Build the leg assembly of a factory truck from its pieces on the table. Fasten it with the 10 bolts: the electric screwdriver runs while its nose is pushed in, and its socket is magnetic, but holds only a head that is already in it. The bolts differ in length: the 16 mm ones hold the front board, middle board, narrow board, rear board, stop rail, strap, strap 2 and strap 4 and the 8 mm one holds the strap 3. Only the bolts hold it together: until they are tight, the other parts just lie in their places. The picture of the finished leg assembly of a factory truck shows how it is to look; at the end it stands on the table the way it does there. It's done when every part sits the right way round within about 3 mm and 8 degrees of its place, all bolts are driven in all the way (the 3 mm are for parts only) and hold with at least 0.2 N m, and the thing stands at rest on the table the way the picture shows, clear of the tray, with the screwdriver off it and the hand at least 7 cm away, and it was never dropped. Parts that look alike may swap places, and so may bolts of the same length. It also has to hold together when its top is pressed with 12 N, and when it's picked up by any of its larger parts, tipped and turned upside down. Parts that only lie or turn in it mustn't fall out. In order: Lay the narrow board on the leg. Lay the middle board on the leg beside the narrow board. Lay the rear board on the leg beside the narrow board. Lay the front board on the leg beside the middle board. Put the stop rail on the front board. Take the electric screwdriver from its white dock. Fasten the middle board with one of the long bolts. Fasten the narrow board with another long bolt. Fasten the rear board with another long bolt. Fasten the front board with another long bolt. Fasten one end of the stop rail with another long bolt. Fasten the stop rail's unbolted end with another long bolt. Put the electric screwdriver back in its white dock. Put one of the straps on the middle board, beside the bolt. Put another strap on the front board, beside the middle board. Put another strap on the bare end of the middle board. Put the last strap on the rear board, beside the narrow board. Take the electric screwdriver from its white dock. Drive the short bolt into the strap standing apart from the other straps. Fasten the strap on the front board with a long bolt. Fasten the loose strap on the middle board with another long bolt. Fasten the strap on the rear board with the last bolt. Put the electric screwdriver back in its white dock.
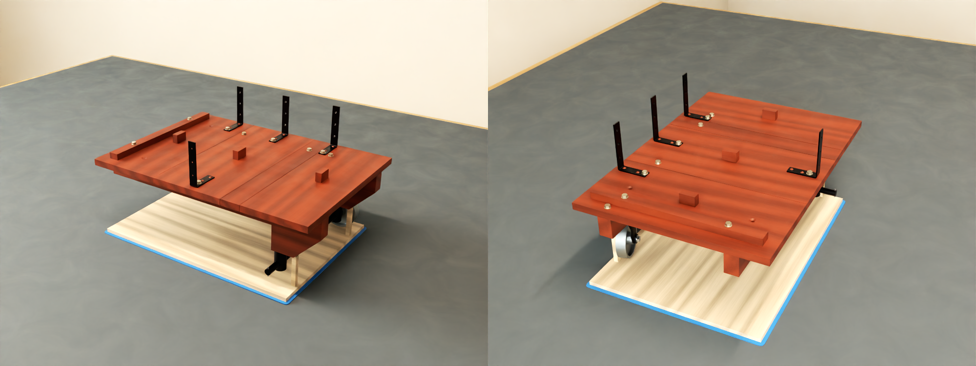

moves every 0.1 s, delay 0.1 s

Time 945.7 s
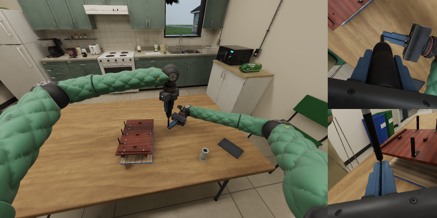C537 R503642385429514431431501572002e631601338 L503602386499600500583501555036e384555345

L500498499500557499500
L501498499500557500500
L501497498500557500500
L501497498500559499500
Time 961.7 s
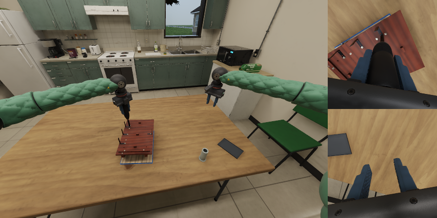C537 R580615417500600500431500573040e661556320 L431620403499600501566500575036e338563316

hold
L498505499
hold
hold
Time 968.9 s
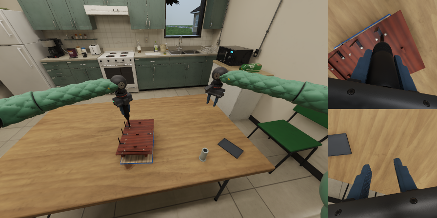C537 R580615417500600500431500573040e661556320 L431620403499600501566500575036e338562316

hold
hold
hold
hold
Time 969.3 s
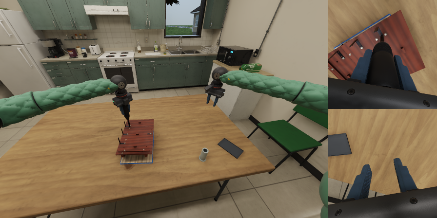C537 R580615417500600500431500573040e661556320 L431620403499600501566500575036e338562316

hold
hold
hold
hold
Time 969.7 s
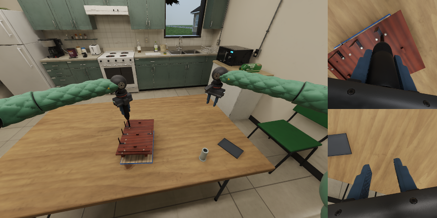C537 R580615417500600500431500573040e661556320 L431620403499600501566500575036e338562316

hold
hold
L499503498
L499498498
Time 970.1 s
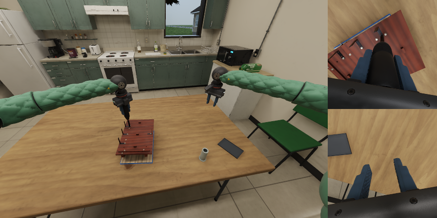C537 R580615417500600500431500573040e661556320 L431620403499600501566500575036e338562316

L499491499
L499485501
L500481504
L501488504
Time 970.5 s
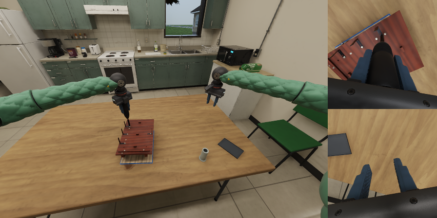C537 R580615417500600500431500573040e662556319 L431616404499600500566500575036e339560316

L501500503
L500504501
hold
L499498499
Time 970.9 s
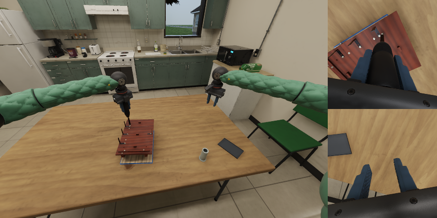C537 R580615417500600500431500573040e661556319 L432617405499600500566500575036e340561317

hold
hold
hold
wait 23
L498500500
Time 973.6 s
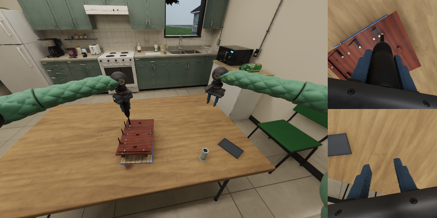C537 R580615417500600500431500573040e662556319 L432617405499600500566500575036e340561317

L498504501
L498506500
L499505499
L499504499
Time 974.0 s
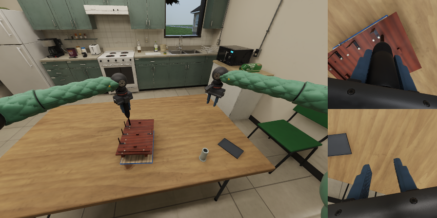C537 R580615417500600500431500573040e662556319 L431619406499600500566500575036e340562317

L499506499
L498507499
L498507499
L499505499
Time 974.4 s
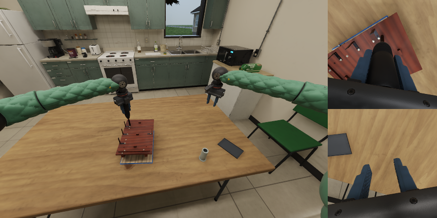C537 R580615417500600500431500573040e661556320 L431621406499600501566500576036e340563317

hold
hold
hold
hold
